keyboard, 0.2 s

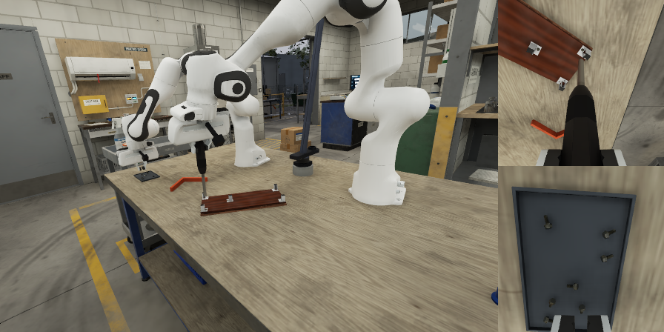R -613 358 1227, 4 100 -4, -72 0 -70, 10. L -169 163 745, -20 95 22, -74 0 -67, 28. Camera 1168, -2 30 95, 100 7 0

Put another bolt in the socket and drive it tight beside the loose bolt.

R> a12 f10 w12 i1 e2 j2 L> x28
